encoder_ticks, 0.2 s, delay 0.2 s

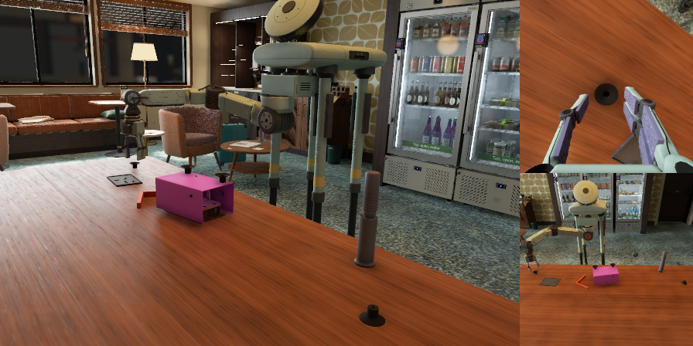R joints 85 101 -95 74 -78 89 138, 640 -455 59, 0 -1 -100, -50 86 0, 58. Torso joints 579. Base. Camera 1307 1246 419, -61 -76 -24, -78 62 2
3010,3203,968,2887,1163,3056,3622,58,579,0,0,2048

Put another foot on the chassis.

3011,3186,956,2895,1151,3037,3626,58,579,0,0,2048
